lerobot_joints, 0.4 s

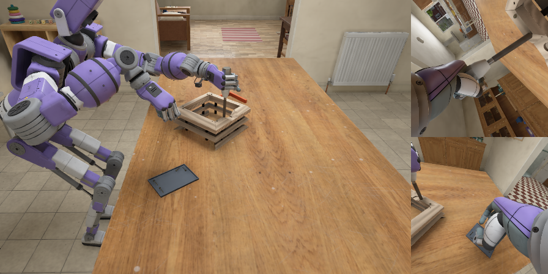R joints 100 76 -47 124 64 -91 83, 501 -318 198, 12 23 -96, 80 -60 -5, 4, tips 18 34 106, 18 61 108, 7 44 74, -10 40 66. L joints 104 -1 -58 63 15 -28 -51, 764 -150 251, 100 3 -7, -2 100 5, 0, tips 35 -63 103, 20 -37 69, 6 -36 68, -9 -33 63. Torso joints 304. Base. Camera 604 -1086 638, 2 83 -56, 100 -2 1
{"right_j1.pos": 100.2, "right_j2.pos": 76.4, "right_j3.pos": -47.1, "right_j4.pos": 124.4, "right_j5.pos": 64.0, "right_j6.pos": -90.7, "right_j7.pos": 83.4, "right_grip.pos": 4, "right_thumb_x.pos": 17.6, "right_thumb_y.pos": 33.7, "right_thumb_z.pos": 106.4, "right_index_x.pos": 17.9, "right_index_y.pos": 60.7, "right_index_z.pos": 108.3, "right_middle_x.pos": 6.7, "right_middle_y.pos": 43.8, "right_middle_z.pos": 74.4, "right_ring_x.pos": -9.9, "right_ring_y.pos": 39.9, "right_ring_z.pos": 65.7, "left_j1.pos": 103.9, "left_j2.pos": -1.4, "left_j3.pos": -58.2, "left_j4.pos": 63.5, "left_j5.pos": 15.3, "left_j6.pos": -28.2, "left_j7.pos": -50.9, "left_grip.pos": 0, "left_thumb_x.pos": 34.9, "left_thumb_y.pos": -63.3, "left_thumb_z.pos": 103.0, "left_index_x.pos": 19.9, "left_index_y.pos": -37.2, "left_index_z.pos": 68.8, "left_middle_x.pos": 5.7, "left_middle_y.pos": -36.2, "left_middle_z.pos": 68.1, "left_ring_x.pos": -9.1, "left_ring_y.pos": -32.6, "left_ring_z.pos": 63.3, "t1.pos": 304.4, "forward.pos": 0.0, "left.pos": 0.0, "turn_left.pos": 0.0}

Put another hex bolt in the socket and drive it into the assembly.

{"right_j1.pos": 100.2, "right_j2.pos": 76.5, "right_j3.pos": -47.1, "right_j4.pos": 124.5, "right_j5.pos": 64.0, "right_j6.pos": -90.7, "right_j7.pos": 83.4, "right_grip.pos": 3, "right_thumb_x.pos": 17.6, "right_thumb_y.pos": 33.4, "right_thumb_z.pos": 106.5, "right_index_x.pos": 17.9, "right_index_y.pos": 60.6, "right_index_z.pos": 108.2, "right_middle_x.pos": 6.6, "right_middle_y.pos": 43.9, "right_middle_z.pos": 74.6, "right_ring_x.pos": -9.9, "right_ring_y.pos": 39.9, "right_ring_z.pos": 65.6, "left_j1.pos": 104.5, "left_j2.pos": -1.3, "left_j3.pos": -59.5, "left_j4.pos": 65.3, "left_j5.pos": 9.8, "left_j6.pos": -31.5, "left_j7.pos": -44.3, "left_grip.pos": 0, "left_thumb_x.pos": 33.9, "left_thumb_y.pos": -65.5, "left_thumb_z.pos": 102.0, "left_index_x.pos": 21.0, "left_index_y.pos": -44.9, "left_index_z.pos": 57.8, "left_middle_x.pos": 5.5, "left_middle_y.pos": -46.0, "left_middle_z.pos": 58.4, "left_ring_x.pos": -10.3, "left_ring_y.pos": -43.6, "left_ring_z.pos": 52.3, "t1.pos": 304.5, "forward.pos": 0.0, "left.pos": 0.0, "turn_left.pos": 0.0}
